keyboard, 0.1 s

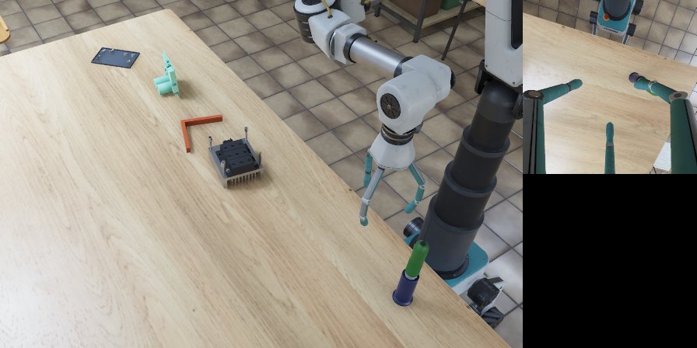R 265 881 765, 3 100 3, 32 2 -95, 106, tips 0 -64 201, 49 29 202, -50 29 202. Base. Camera 1141, 1 72 69, 100 -1 0

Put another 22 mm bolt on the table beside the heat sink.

> a11 f2 w8 e7 j1 z11 thumb 0 -10 1 index 8 4 0 middle -7 4 0
